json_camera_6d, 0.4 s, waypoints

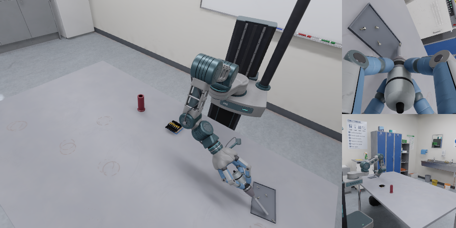R 290 277 772, 61 79 -13, -52 27 -81, 28, tips 0 -24 155, 24 0 155, 0 23 154, -24 0 155. Base. Camera 785, 7 -74 -67
{"arm": {"position": [0.290, 0.277, 0.772], "rotation": [0.598, -0.557, -0.576, -0.524, 0.271, -0.807], "gripper": 0.028, "thumb": [0.000, -0.024, 0.155], "index": [0.024, 0.000, 0.155], "middle": [0.000, 0.023, 0.154], "ring": [-0.024, 0.000, 0.155]}, "base": [0.000, 0.000, 0.000]}

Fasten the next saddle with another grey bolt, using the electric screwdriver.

{"arm": {"position": [0.297, 0.284, 0.768], "rotation": [0.598, -0.558, -0.575, -0.525, 0.270, -0.807], "gripper": 0.013, "thumb": [0.000, -0.006, 0.146], "index": [-0.011, 0.003, 0.131], "middle": [0.000, -0.009, 0.133], "ring": [0.012, 0.003, 0.129]}, "base": [0.000, 0.000, 0.000]}
